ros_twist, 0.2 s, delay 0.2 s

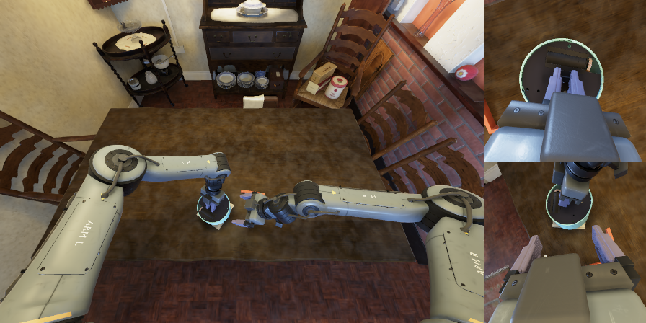R 358 6 228, 14 63 -76, 96 -28 -6, 94. L 394 146 103, -37 19 -91, 50 86 -3, 18. Base. Head 0 62. Camera 224 0 878, 47 0 -88, 0 -100 0

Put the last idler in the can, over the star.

right_twist: {linear: {x: 0.000, y: 0.000, z: 0.000}, angular: {x: 0.00, y: 0.00, z: 0.00}}
right_gripper: {position: 0.094}
left_twist: {linear: {x: 0.000, y: 0.002, z: -0.007}, angular: {x: 0.00, y: 0.00, z: 0.00}}
left_gripper: {position: 0.000}
cmd_vel: {linear: {x: 0.000, y: 0.000}, angular: {z: 0.00}}
head: {pan: 0.00, tilt: 0.00}
